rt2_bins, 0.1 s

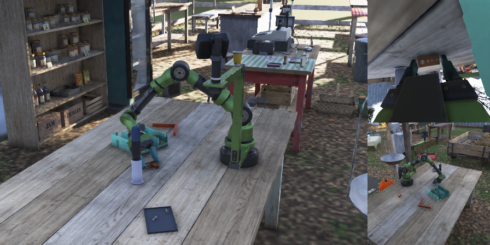R 333 202 21, -61 35 -72, -50 -87 0, 62. Camera -346 1702 771, 32 -89 -33, -94 -34 1

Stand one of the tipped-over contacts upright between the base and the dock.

0 127 128 129 121 116 128 86
